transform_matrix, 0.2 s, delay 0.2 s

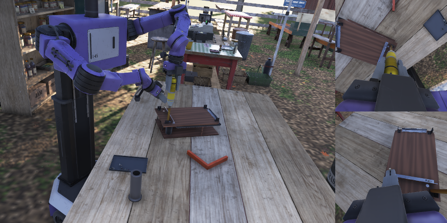R 388 173 140, 32 66 -68, 92 -40 4, 2. L 479 77 262, 0 -1 -100, -48 -88 1, 34. Base. Camera 1014 -883 685, -44 78 -45, 84 53 10
right matrix: 0.243 0.916 0.318 0.388 0.636 -0.398 0.661 0.173 0.732 0.041 -0.680 0.140; gripper: 0.002
left matrix: 0.876 -0.483 0.001 0.479 -0.483 -0.876 -0.011 0.077 0.006 0.010 -1.000 0.262; gripper: 0.034
base: 0.000 0.000 0.000

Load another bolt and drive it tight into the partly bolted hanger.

right matrix: 0.335 0.867 0.369 0.438 0.578 -0.498 0.646 0.237 0.744 -0.003 -0.668 0.117; gripper: 0.000
left matrix: 0.876 -0.483 -0.001 0.479 -0.483 -0.876 -0.010 0.077 0.004 0.009 -1.000 0.262; gripper: 0.000
